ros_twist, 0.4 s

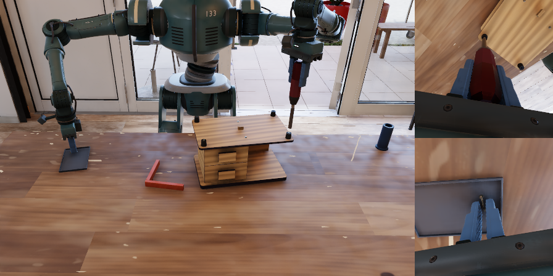R 345 -462 21, 0 -1 -100, -93 -37 1, 8. L 488 319 365, 0 0 -100, -82 -57 0, 31. Base. Camera 1442 70 753, -85 -1 -53, -2 100 0

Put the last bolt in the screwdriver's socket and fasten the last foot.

right_twist: {linear: {x: 0.000, y: 0.003, z: -0.021}, angular: {x: 0.00, y: 0.00, z: 0.00}}
right_gripper: {position: 0.009}
left_twist: {linear: {x: 0.000, y: 0.000, z: 0.000}, angular: {x: 0.00, y: 0.00, z: 0.00}}
left_gripper: {position: 0.000}
cmd_vel: {linear: {x: 0.000, y: 0.000}, angular: {z: 0.000}}
